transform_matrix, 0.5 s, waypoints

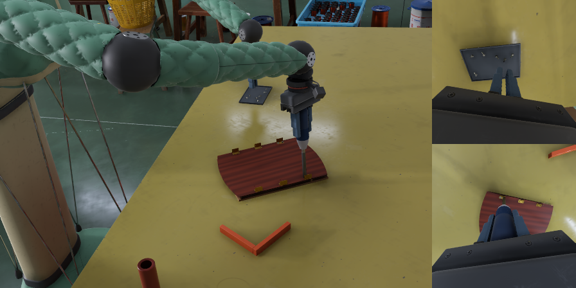R 882 9 930, 7 -10 -99, -54 -84 5, 36. L 630 490 824, 0 0 -100, -38 -92 0, 9. Camera 1039 -1172 1655, -28 80 -54, 96 28 -9
right matrix: 0.837 -0.542 0.068 0.882 -0.535 -0.839 -0.101 0.009 0.112 0.048 -0.993 0.930; gripper: 0.036
left matrix: 0.924 -0.381 0.000 0.630 -0.381 -0.924 -0.002 0.490 0.001 0.002 -1.000 0.824; gripper: 0.009

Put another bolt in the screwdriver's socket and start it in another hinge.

right matrix: 0.809 -0.557 0.185 0.863 -0.495 -0.817 -0.294 0.039 0.315 0.146 -0.938 0.922; gripper: 0.000
left matrix: 0.924 -0.382 0.000 0.630 -0.382 -0.924 -0.002 0.490 0.001 0.002 -1.000 0.824; gripper: 0.010
